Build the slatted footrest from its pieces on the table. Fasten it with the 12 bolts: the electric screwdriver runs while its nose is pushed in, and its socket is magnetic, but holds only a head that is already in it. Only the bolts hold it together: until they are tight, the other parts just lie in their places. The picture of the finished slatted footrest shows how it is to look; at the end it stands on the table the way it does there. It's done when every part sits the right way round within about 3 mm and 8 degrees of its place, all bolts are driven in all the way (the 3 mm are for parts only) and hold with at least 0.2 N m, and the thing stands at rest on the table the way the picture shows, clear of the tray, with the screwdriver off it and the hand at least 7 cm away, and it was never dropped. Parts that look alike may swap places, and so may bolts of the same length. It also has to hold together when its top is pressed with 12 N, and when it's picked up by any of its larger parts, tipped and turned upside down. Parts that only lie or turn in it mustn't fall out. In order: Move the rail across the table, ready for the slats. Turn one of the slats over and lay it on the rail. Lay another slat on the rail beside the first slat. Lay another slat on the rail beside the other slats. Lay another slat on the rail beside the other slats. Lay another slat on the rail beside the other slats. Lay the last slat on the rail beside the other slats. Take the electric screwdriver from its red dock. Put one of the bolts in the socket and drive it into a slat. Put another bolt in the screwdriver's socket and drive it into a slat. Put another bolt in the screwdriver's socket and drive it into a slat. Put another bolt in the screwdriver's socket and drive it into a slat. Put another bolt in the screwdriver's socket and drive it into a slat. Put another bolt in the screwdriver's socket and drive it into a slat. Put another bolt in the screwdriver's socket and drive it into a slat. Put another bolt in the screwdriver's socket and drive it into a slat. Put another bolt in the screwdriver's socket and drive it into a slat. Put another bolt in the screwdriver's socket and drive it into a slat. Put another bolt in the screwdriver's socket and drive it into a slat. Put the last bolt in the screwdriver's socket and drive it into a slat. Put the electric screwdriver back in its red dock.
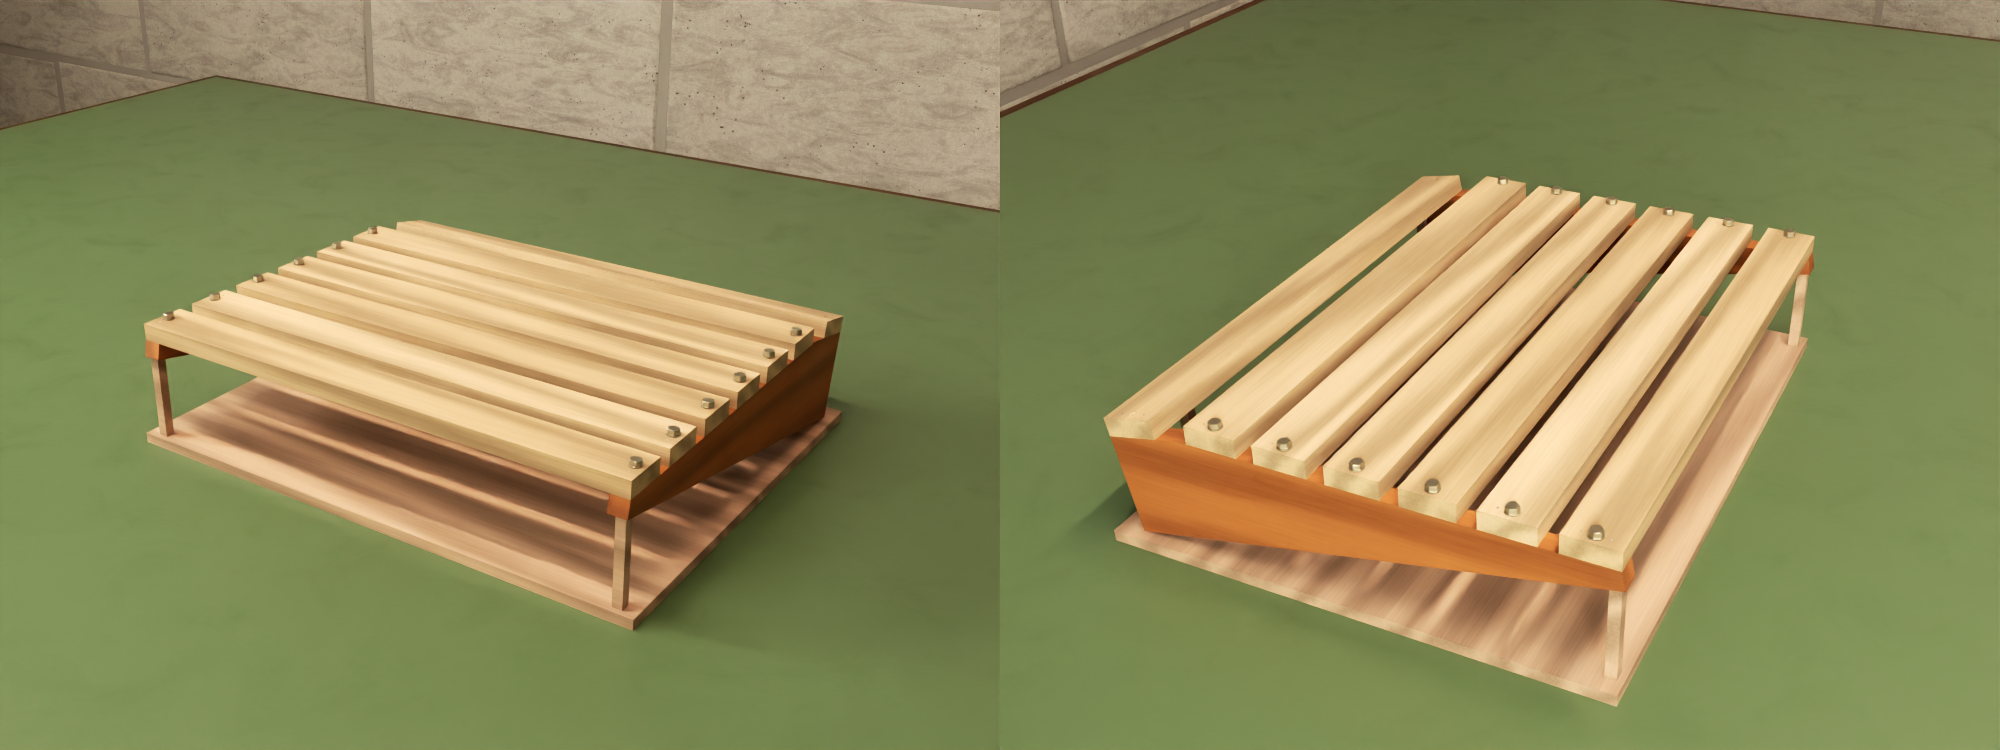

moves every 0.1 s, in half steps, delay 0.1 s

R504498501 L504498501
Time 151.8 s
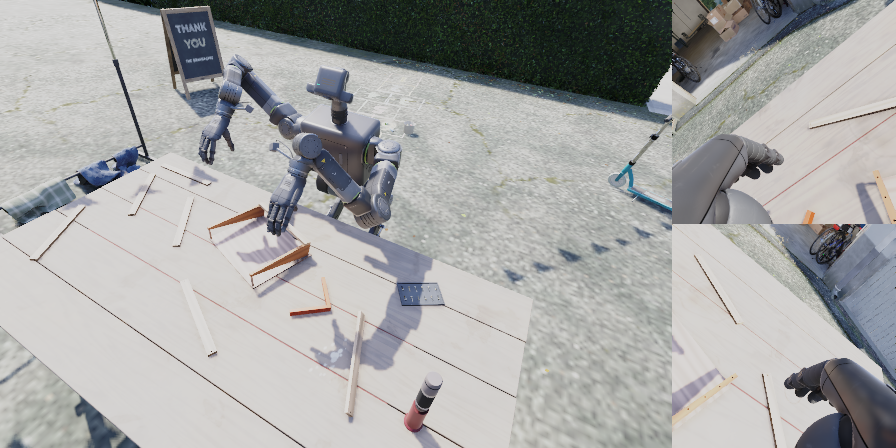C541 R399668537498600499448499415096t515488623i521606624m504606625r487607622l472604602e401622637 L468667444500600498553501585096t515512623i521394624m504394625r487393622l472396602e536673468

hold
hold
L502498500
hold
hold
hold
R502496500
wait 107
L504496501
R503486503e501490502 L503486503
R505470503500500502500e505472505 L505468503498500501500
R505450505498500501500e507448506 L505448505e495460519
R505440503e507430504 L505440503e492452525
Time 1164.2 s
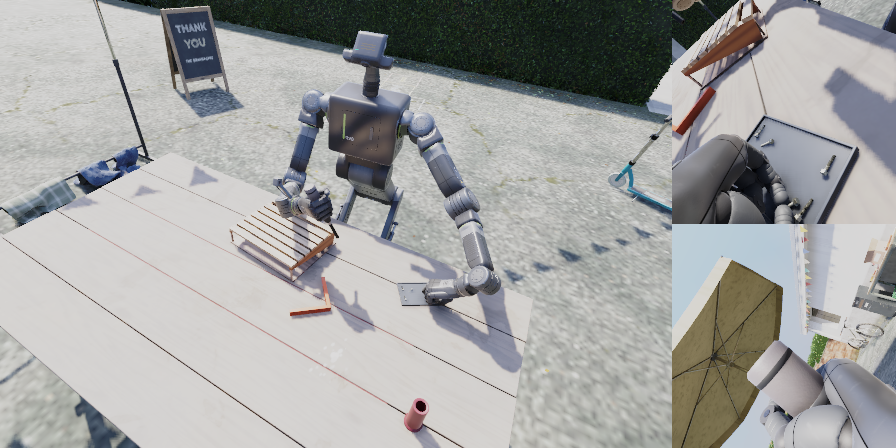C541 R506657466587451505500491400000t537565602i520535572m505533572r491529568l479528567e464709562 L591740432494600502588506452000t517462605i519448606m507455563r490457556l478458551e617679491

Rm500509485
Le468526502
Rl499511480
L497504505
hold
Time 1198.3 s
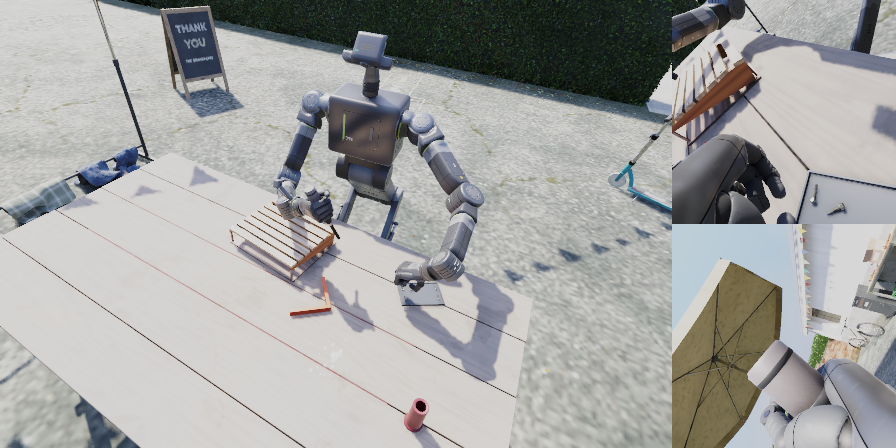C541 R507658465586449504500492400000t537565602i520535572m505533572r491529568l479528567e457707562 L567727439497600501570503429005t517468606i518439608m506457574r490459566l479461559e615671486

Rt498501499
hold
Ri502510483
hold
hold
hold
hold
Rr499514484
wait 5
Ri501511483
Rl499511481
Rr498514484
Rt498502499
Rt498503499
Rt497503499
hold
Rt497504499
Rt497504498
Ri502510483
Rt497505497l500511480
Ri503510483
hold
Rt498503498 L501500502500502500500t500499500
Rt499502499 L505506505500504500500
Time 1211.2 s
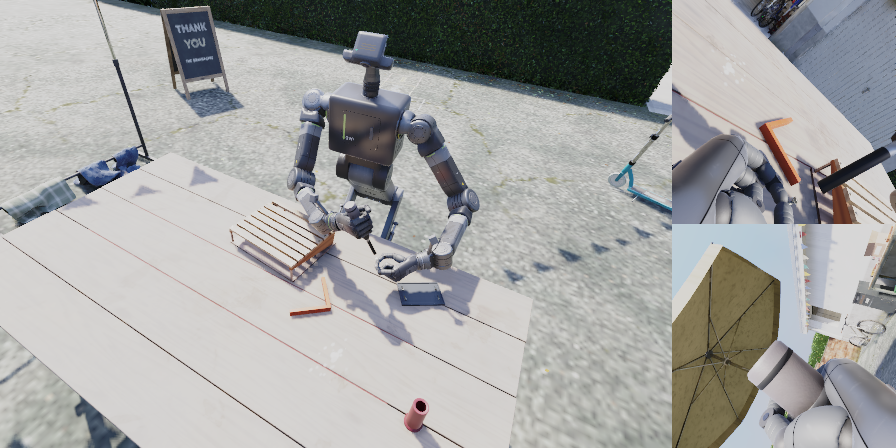C541 R537661452586449504500492400000t536563603i520535572m506533572r491529568l479528567e473700548 L542716453413514547544481588000t518459606i519446607m506455563r490457556l478458551e632699522

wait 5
Rm501510486
hold
L498494501
L496488501t500496498
L495482503
Ri502511484 L495476503
Rm500509486 L495478503
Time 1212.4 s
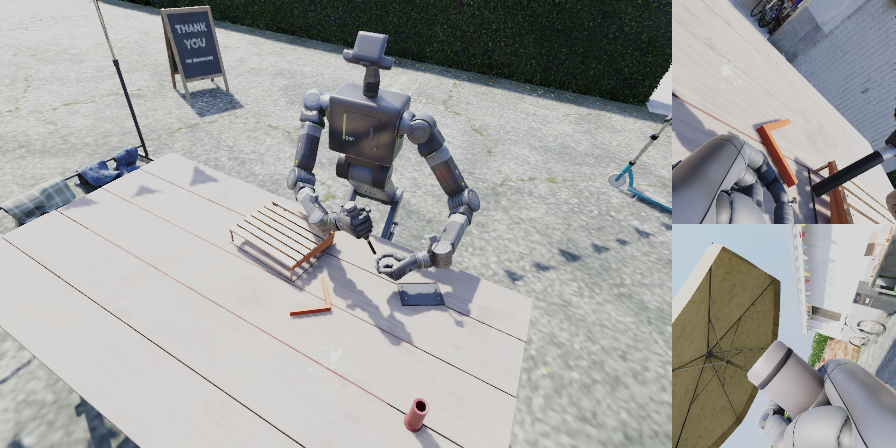C541 R537661452586449504500492400000t536563603i520535572m506533572r491529568l479528567e473700548 L541714453413514547544481588000t518459606i519446607m506455563r490457556l478458551e633699521

L495482503
L497488503
hold
Rm499510486 L500494502
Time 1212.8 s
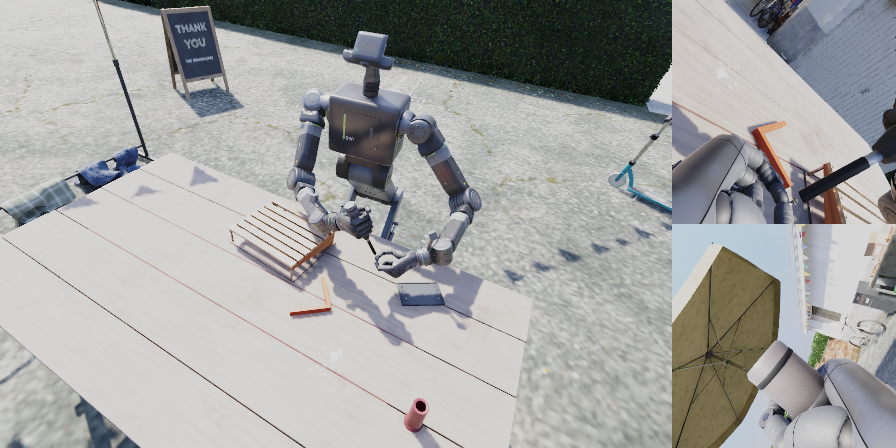C541 R537661452586449504500492400000t536563603i520535572m506533572r491529568l479528567e473700548 L541711453413514547544481588000t518459606i519446607m506455563r490457556l478458551e633698521

hold
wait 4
L498496501
L498494501
L496490501
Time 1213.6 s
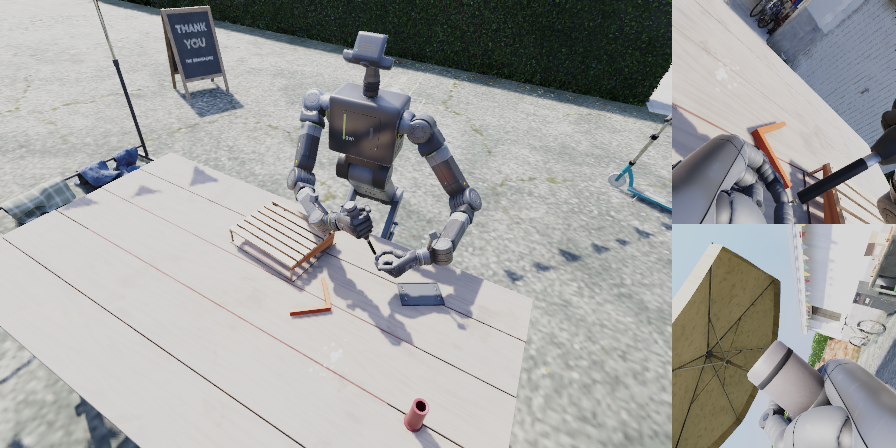C541 R537661452586449504500492400000t536563603i520535572m505533572r491529568l479528567e473700548 L541711452413514547544482588000t518459606i519446607m506455563r490457556l478458551e633698520

L495488503
Rm500509486 L495490503
Ri501511483 L495490503
Li501506496
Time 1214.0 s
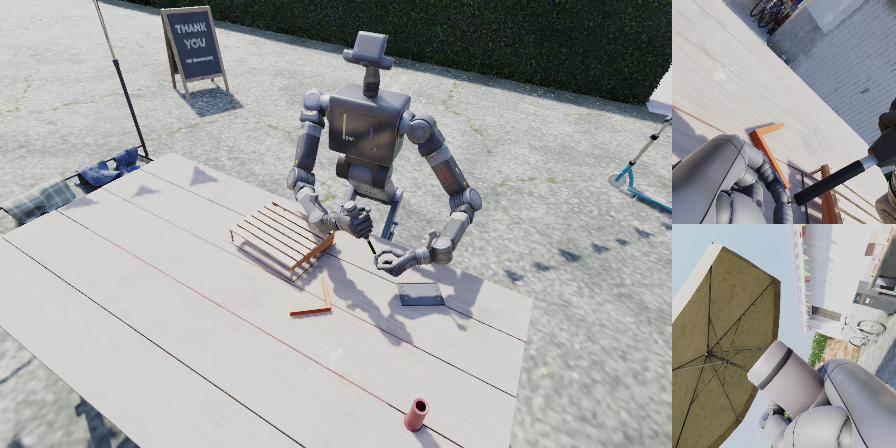C541 R537661452586450504500492400000t536563603i520535572m505533572r491529568l479528567e472700548 L540710452413514547544481588000t517459606i519446607m506455563r490457556l478458551e633697520

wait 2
Rt498503498
Rt498504498
Ri502511483 L498494501t501493496i502508495m500500501r500500501l500500501
Rt498504498 L496492501t502488492i503513491
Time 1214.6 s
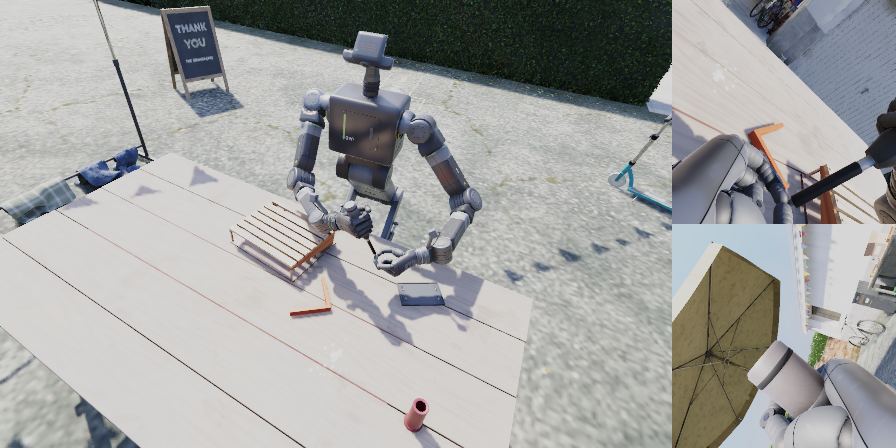C541 R537661452586450504500492400000t536564602i519535572m505533572r491529568l479528567e472700548 L540710452413514547544481588000t517459606i519446607m506455563r490457556l478458551e633697520

Rt497504498 L495488503t502487491i503514490
Rt497505498 L493486502t502486491r499500500
Rt498503499m501510486 L493486502m500500499l501500499
Rt499502499 L493486502t503486492
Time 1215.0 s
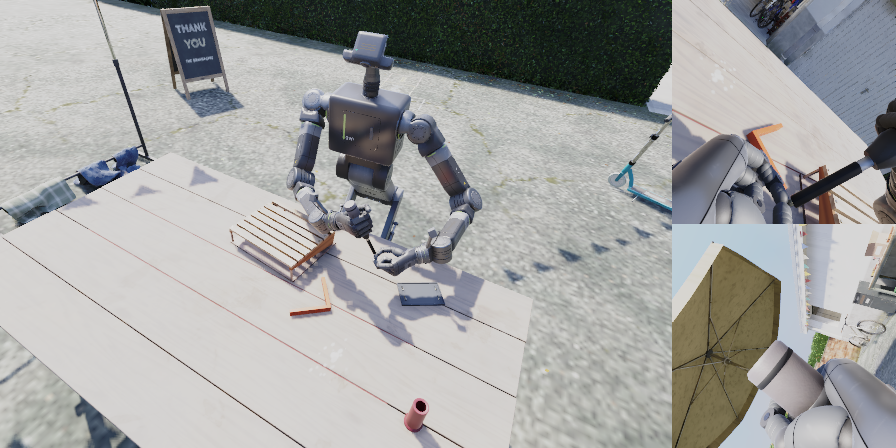C541 R537661452586450504500491400000t535564603i519535572m506533572r491529568l479528567e472700548 L539709452413514547544481588000t517459605i519446607m506455563r490457557l478458551e633697519

Lr500499499
Rl499511480 L498492501t503487492
L498492501
Rt498503498i502511483m500509486
Rt497504498 L496490501
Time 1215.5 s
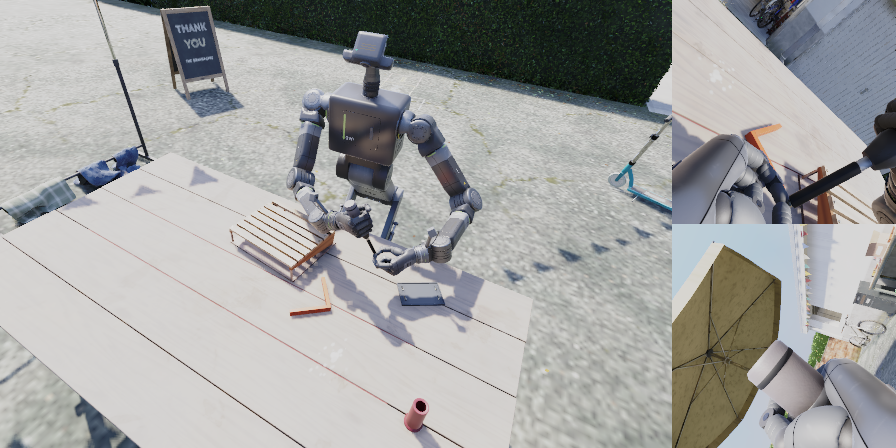C541 R537660452587450505500491400000t536563603i519535572m506533572r491529568l479528567e472699547 L539708452413514547544481588000t516458605i519446607m506455562r490457556l478458551e633697519

hold
Rt498502499m499510486 L498490501
Rt499502499 L498490501
hold
Rl500511480
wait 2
Lt504487492
Ri503511484 Le472530514
L500492502
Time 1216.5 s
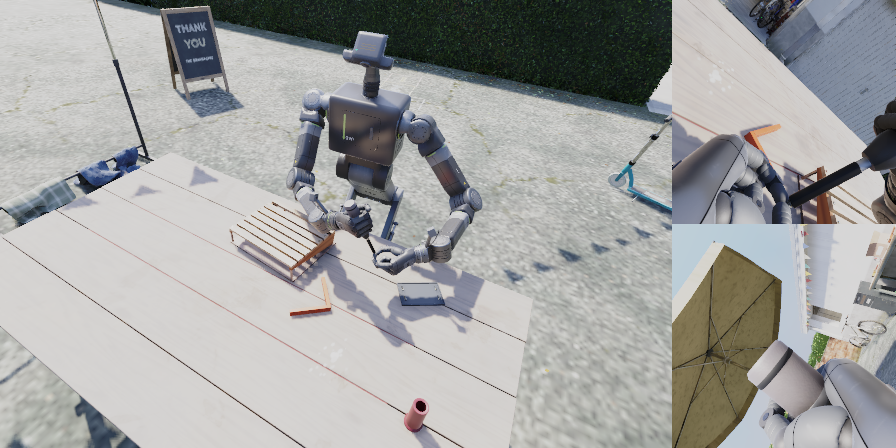C541 R537660452587450505500491400000t536563603i520535572m505533572r491529568l479528567e472699547 L539708452413514547544481588000t516458605i519446607m506455562r490457556l478458551e632699520

L501496504
L503498503499502498500
Rl499511480 L506500501496502493500
L504498501495502488500
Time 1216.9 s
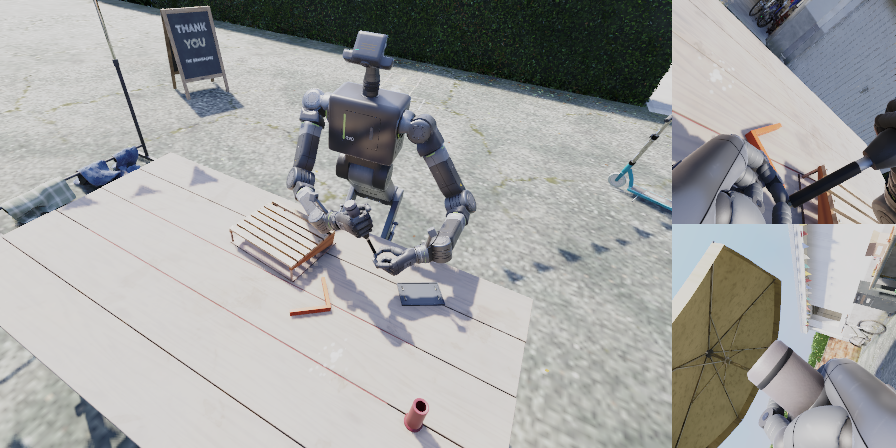C541 R537661452586450505500491400000t536563603i520535572m505533572r491529568l479528567e472699548 L539709452413516547544481588000t516458605i519446607m506455562r490457556l478458551e630700521

L502496500495502488500
Ri502511483 L501496502496502491500
L500496502
hold
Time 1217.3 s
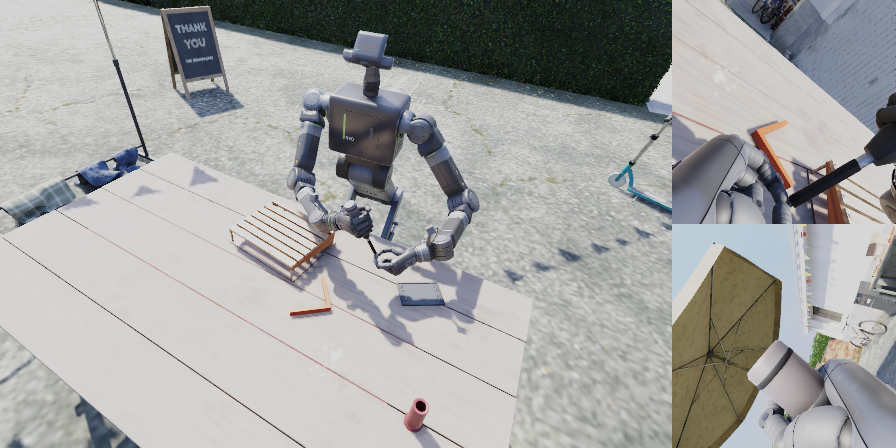C541 R537661452586449504500491400000t536563603i520535572m505533572r491529568l479528567e473700548 L540709452415522548544481588000t516458605i519446607m506455562r490457556l478458551e631699520

Rm500510486
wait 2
L498492501
Ri501511484 L495490503
L493488502
hold
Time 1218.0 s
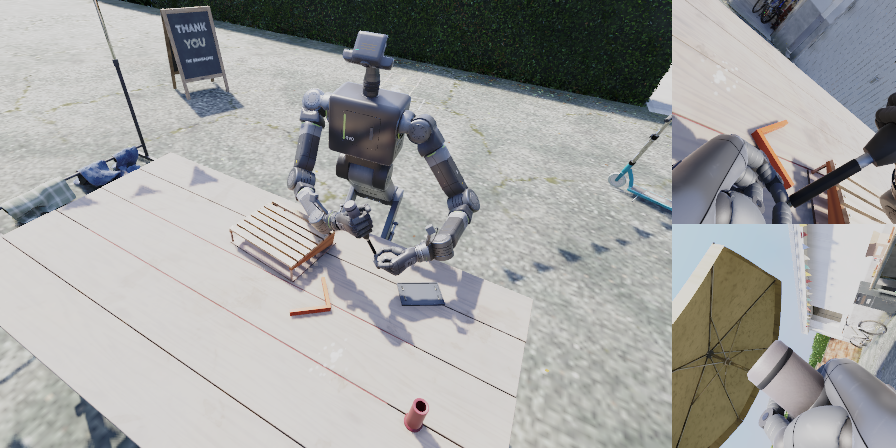C541 R537661452586450504500491400000t536563603i520535572m505533572r491529568l479528567e473699548 L539709452415522548544481588000t516458605i519446607m506455562r490457556l478458551e632698519

L496490501
Rt498503499
Rl500511480
Rt497504498
hold
Rt497505497
hold
Rt497505497i502510483
Rt497505497
Lt505487492
Rt498503499 L500494502
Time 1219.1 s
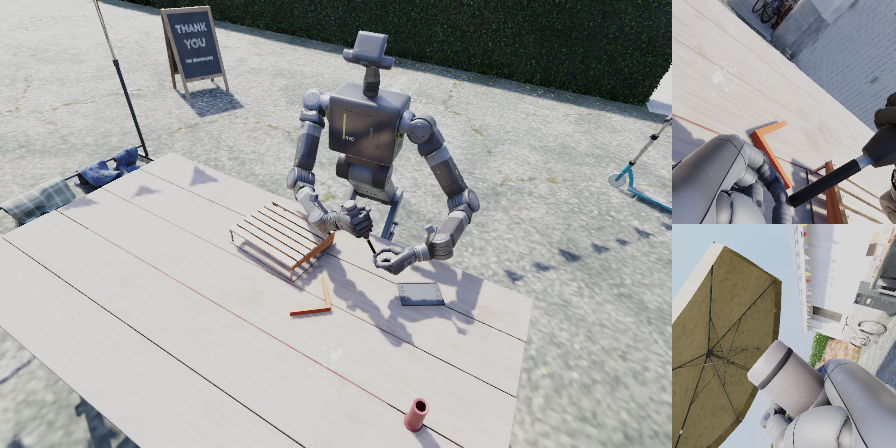C541 R537660452586450505500491400000t535564602i519535572m505533572r491529568l479528567e472699548 L539708452415522548544481588000t516458605i519446607m506455562r490457556l478458551e631698519

Rt499502499 L503498503
L505502503
Rt499502499 L506504501
Rl499511480 L506506501
L505508503
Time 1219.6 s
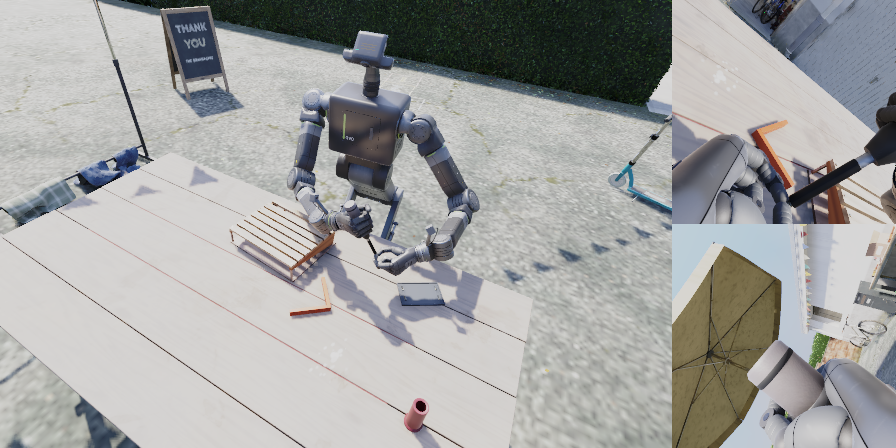C541 R537661452586449504500491400000t536563603i519535572m505533572r491529568l479528567e473700548 L540709452415522548544481588000t517458606i519446607m506455562r490457556l478458551e631699520

Ri503511484 L505510503
L505512503
L505512503
L505510503
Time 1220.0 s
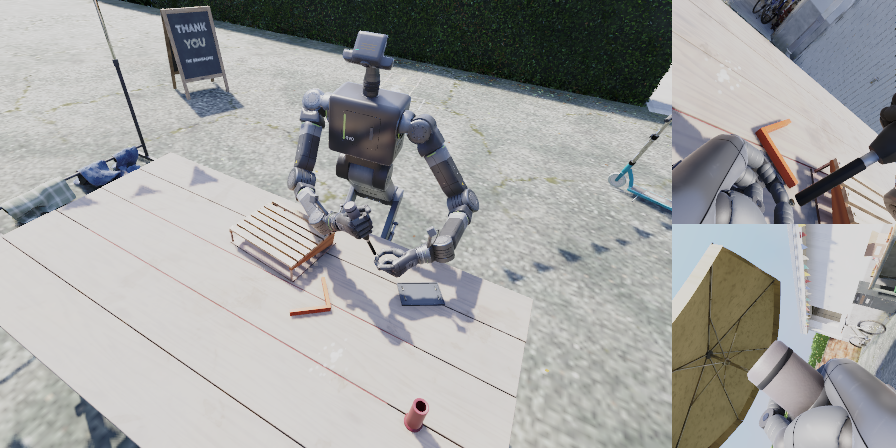C541 R537662452586449504500492400000t536563603i520535572m505533572r491529568l479528567e473700548 L541712452415522548544481588000t518459606i519447607m506455562r490457556l478458551e631699520

L503506503
hold
hold
Ri502511483
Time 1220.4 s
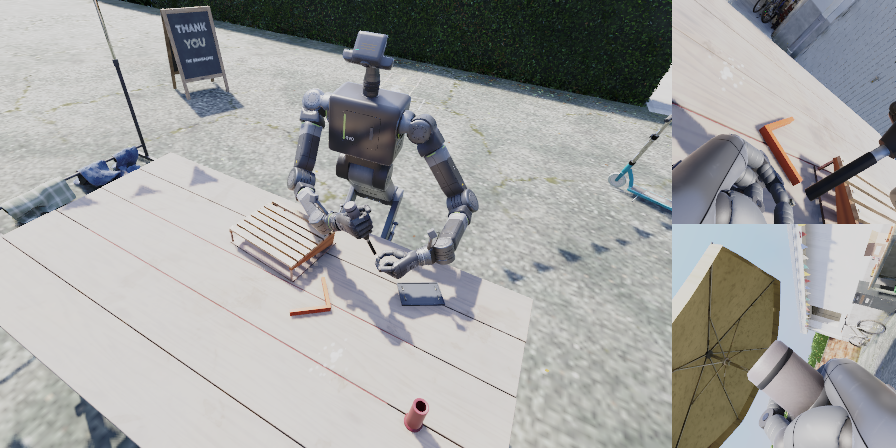C541 R537661452586449504500492400000t536563603i520535572m505533572r491529568l479528567e473700548 L542713452415522548544481588000t518459606i519447607m506455562r490457556l478458551e631699521

hold
Rl500511480
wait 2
L501500502
L503504503499500498500
L510510500496498491500
R497494503e491496496 L517514498494496484500
R486492507e476494498 L526516494488494472500
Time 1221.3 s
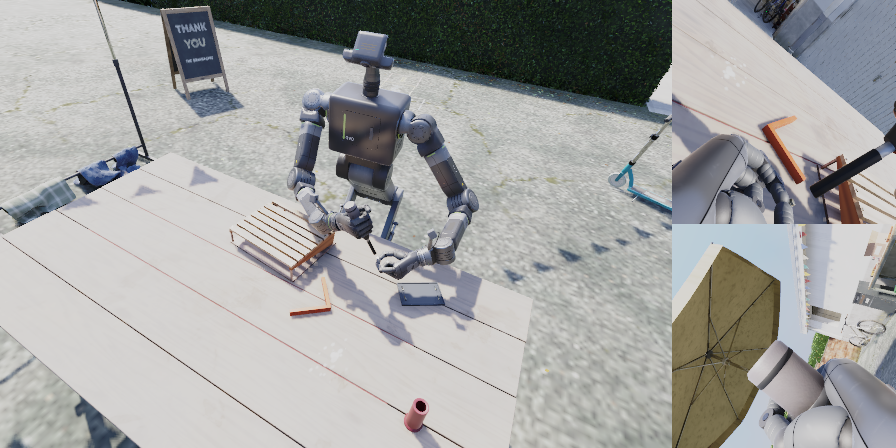C541 R537661452586449504500492400000t536563603i520535572m505533572r491529568l479528567e472700548 L543715452415526547543480588000t518459606i519447607m506455562r490457556l478458551e633698521

R470490511 L532516489485490461500
R450486520 L535514484481488452500
R430484532e459514531 L535516482478486447500
R414484538500500502500i501511484e459522539 L535516482476486447500
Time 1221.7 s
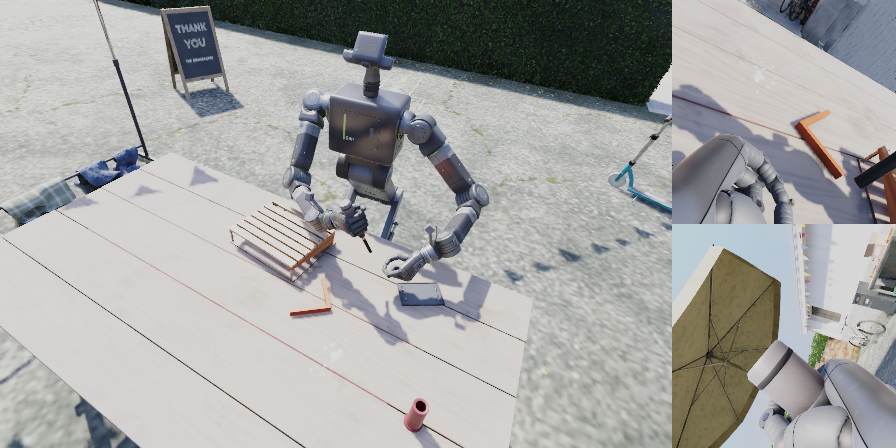C541 R530660455586449504500492400000t536563603i520535572m505533572r491529568l479528567e465701551 L551720448424553537531480593000t518459606i519447607m506455562r490457556l478458551e642688519

R405484540 L535516484477486445500
R408484537 L535516484477488445500
R417484535498498501500 L535516484477486445500
R438488526 L535518484477486445500
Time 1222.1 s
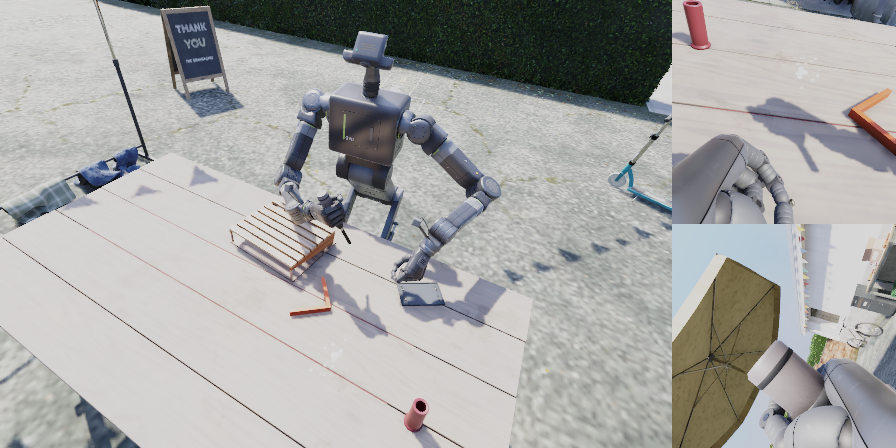C541 R512658462587450504500492400000t536563603i519535572m505533572r491529568l479528567e454703559 L559725444447582520516486598000t518459606i519447607m506455562r490457556l478458551e645681515

R458490518t498504498 L537520485477486443500
R479494509500500502500 L535518482477486445500
L533520484480488450500
Rt497504498i502511484 L526520488482490456500
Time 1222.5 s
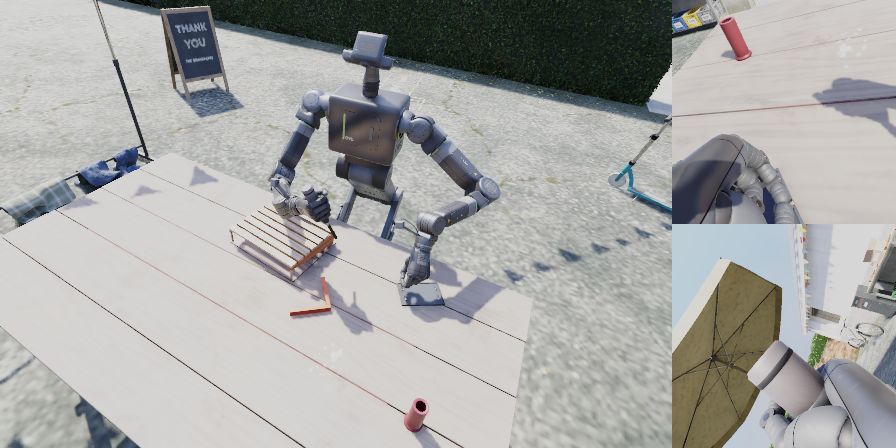C541 R504657465587451504500492400000t536563603i519535572m505533572r491529568l479528567e451703561 L568729439480598502503498600000t518459606i519447607m506455562r490457556l478458551e641683512

Rt497505498 L521522491486492466500
R499496504 L514522495491494477500
Rt499503499 L508522500495496488500
Rt499502499 L501520502
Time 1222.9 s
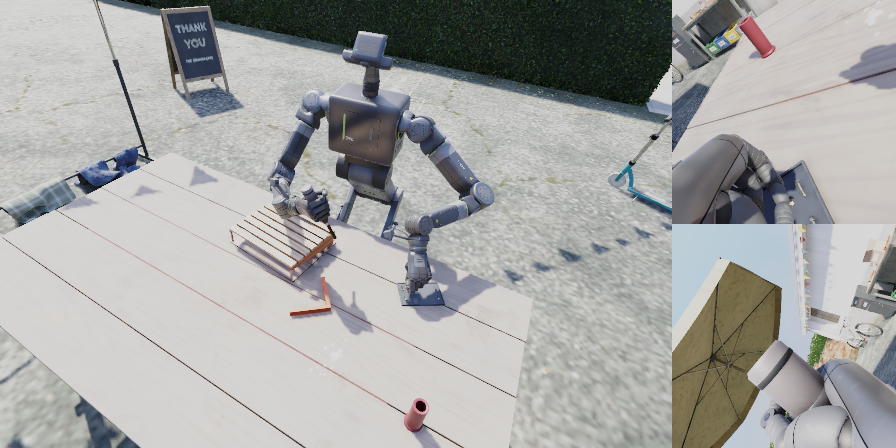C541 R504657464587451504500492400000t535564603i519535572m505533572r491529568l479528567e451703561 L573734437501600494498506600000t518459606i519447607m506455562r490457556l478458551e637687511

L500518502
Ri503510483 L500514502
Rl499511480 L500510502
Rr498514485
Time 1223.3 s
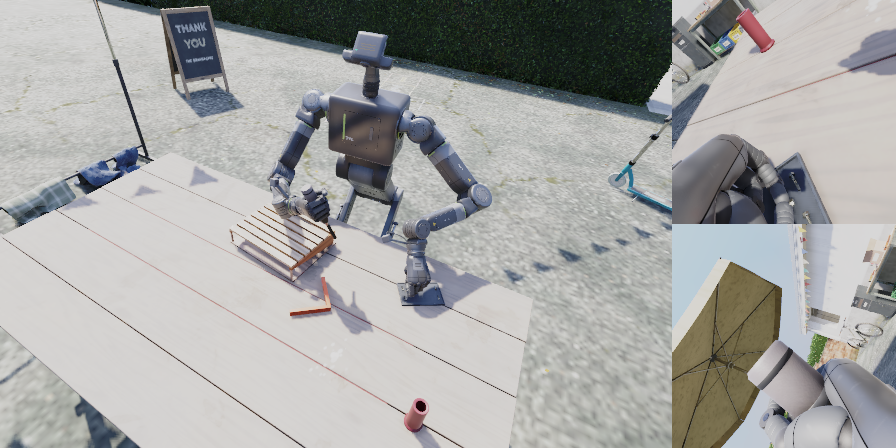C541 R504657465587451504500492400000t536563603i519535572m505533572r491529568l479528567e451703561 L574737437501600493498507600000t518459606i519447607m506455562r490457556l478458551e637688512

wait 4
Rr498514484
hold
L500498502i503513491
Ri502510483 Lt501493496i501506496
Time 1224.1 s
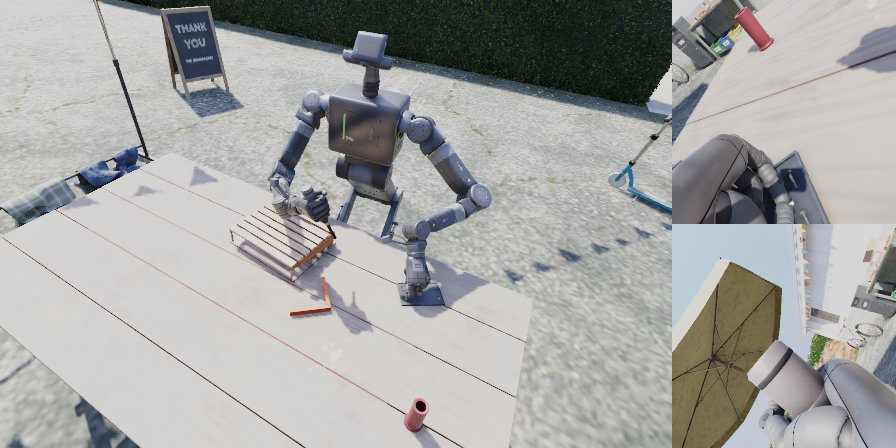C541 R504657465587451504500492400000t536563603i520535572m505533572r491529568l479528567e451703561 L574738437501600493498507600000t518459606i519447607m506455562r490457556l478458551e636688512

Lt500501500i501500500
Li500499500
Rl500511480 Lt500502500i500498500
Lt500503500i499497500
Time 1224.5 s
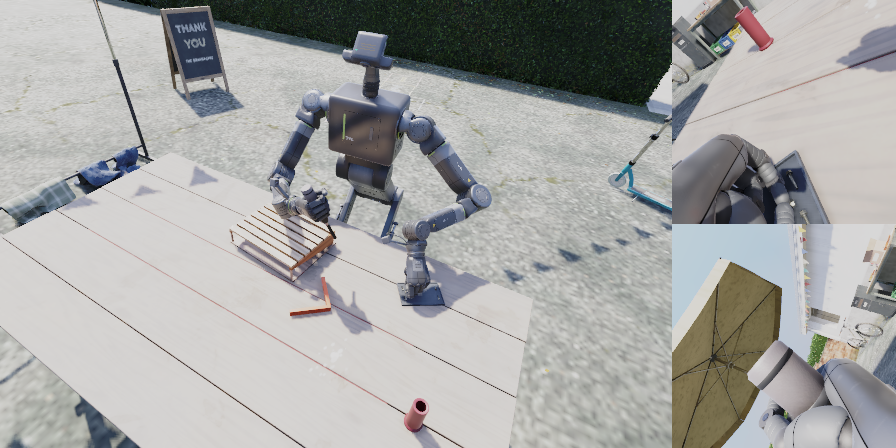C541 R504657465587451504500492400000t536563603i520535572m505533572r491529568l479528567e451703561 L574738437501600493498507600000t518460606i519447607m506455562r490457556l478458551e636688512

Lt500507500i499493500m500501504r500502503l500501503
Rr499514484 Lm500502507r500501503
Lm500502508r500502507l501502506
Li500498501m500500507r500500504l500501503
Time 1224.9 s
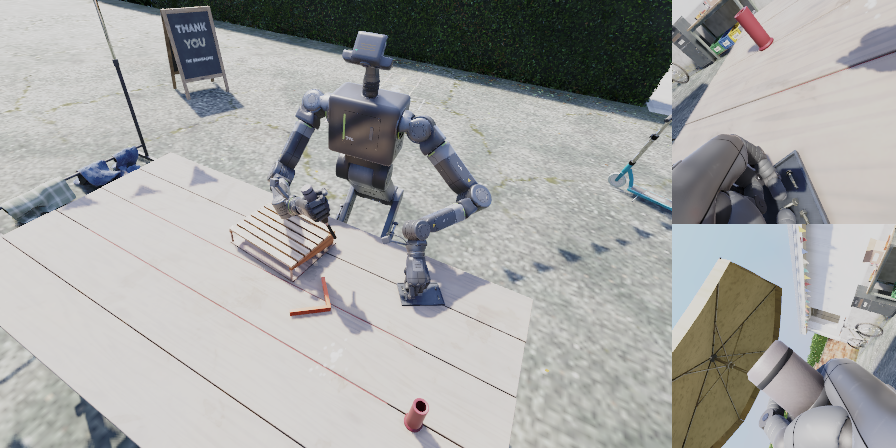C541 R504657465587451504500492400000t536563603i520535572m505533572r491529568l479528567e451703561 L574738437501600493498507600003t518466606i518439607m506457569r490458560l478460554e636688512

Lr500501503
L500494502m500500502r500500502l500500502
L500492502m500500502r500500502
L504484501r500500502
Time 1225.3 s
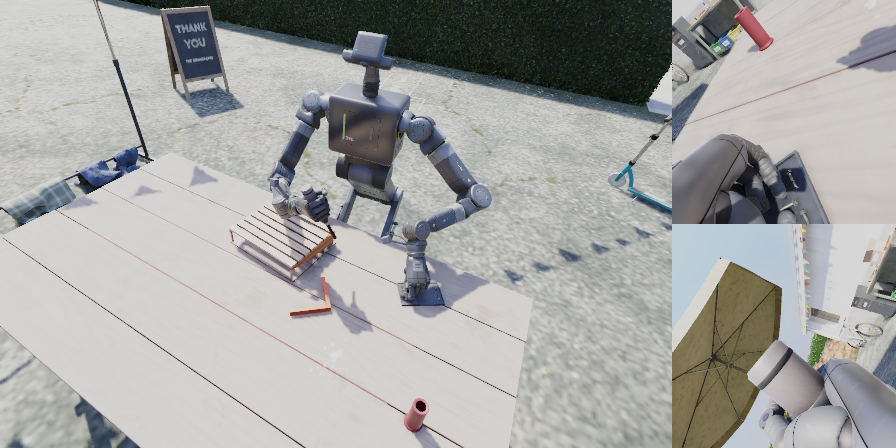C541 R504657465587451504500492400000t536563603i520535572m505533572r491529568l479528567e451703561 L574738437501600493498507600004t518467606i518439608m506457573r490459564l478460557e636688512

L511474499502500499500r500500502l500500502
L517460496504500499500
Ri501511483 L522452495506500500500r500501501
L524456496506500501500r500501501l501501501
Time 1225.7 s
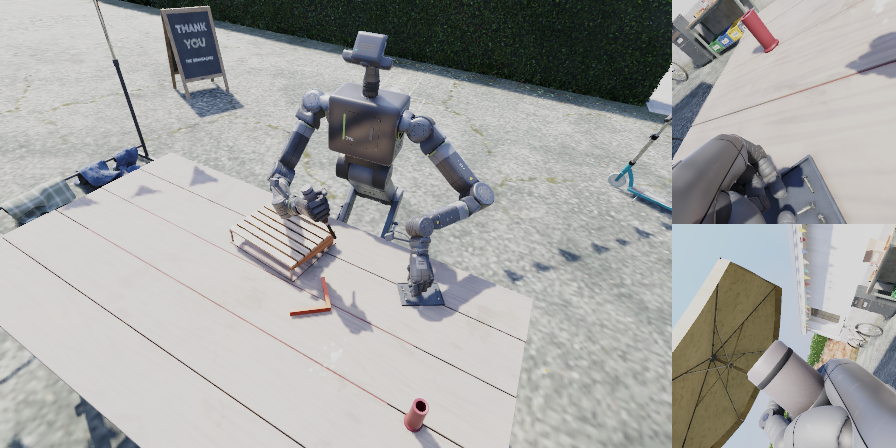C541 R504657465587451504500492400000t536563603i520535572m505533572r491529568l479528567e451703561 L577732436502600496498504600004t518467606i518439608m506457574r490459565l478460559e639684511

Rr498513483 L521464497506500501500
L513476499
Rt498503498
Rt498504497m501509486
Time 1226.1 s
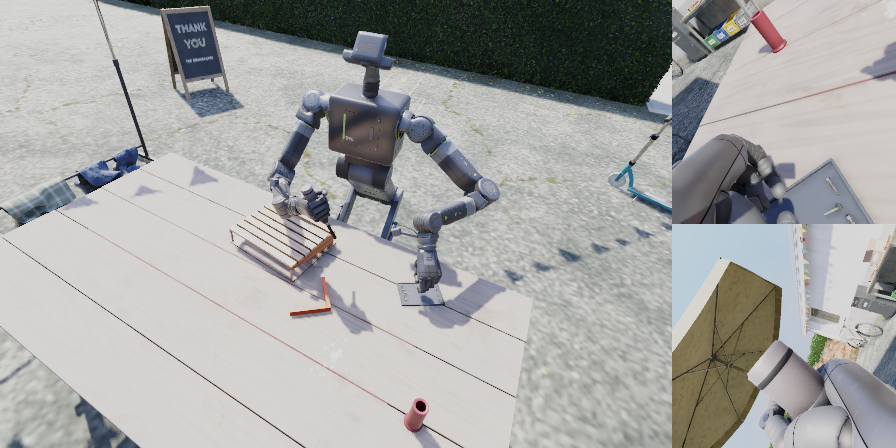C541 R504657465587451504500492400000t536563603i519535572m505533572r491529568l479528567e451703561 L580727435501600498498502600004t518467606i518439608m506457574r490460566l479461560e641681511

hold
Rt498504497
Rt498505498i502510483
Rt497505498
Rm500509486
Rt498503499
Rt499502499
hold
hold
hold
Ri502510483
Rm499509486
hold
hold
hold
Rr499514484
hold
hold
hold
hold
Ri503510484m500510486
hold
hold
hold
Rl499511481
hold
hold
Ri502510483
hold
hold
Rr498514484
hold
hold
hold
Rm500509486
hold
Rl500511480
Ri501511484
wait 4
Rt498504498
hold
Rt497505497 Lt500501501
Ri502510483 L497502503
L493508504498498500500t500501500
Rt498503498 L484518506496496499500
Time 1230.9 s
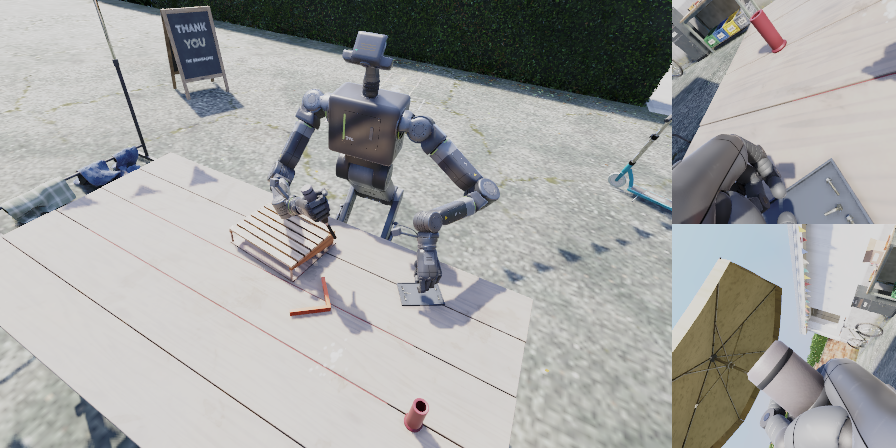C541 R504657465587451504500492400000t535564603i519535572m505533572r491529568l479528567e451703561 L579728435501600498498502600005t518468607i518439608m506457574r490460566l479461560e640682511

Rt499502499 L478526507494492499500
L477534509494492499500
L479538509494492499500
Rl499511480 L486532507
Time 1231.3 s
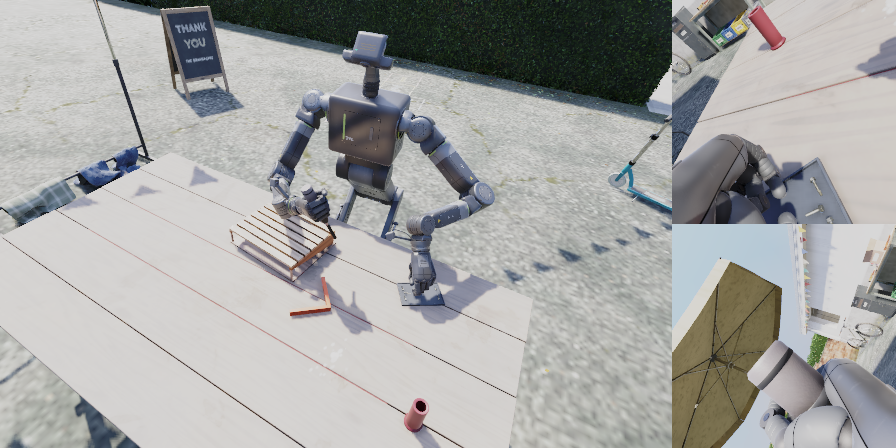C541 R504657465587451504500492400000t536563603i519535572m505533572r491529568l479528567e451703561 L576734436502600495493505600005t518468606i518439608m506457574r490460566l479461560e636688511

L493522504498498500500e493508502
Ri503510484 L497510503
L497504503
L497502503
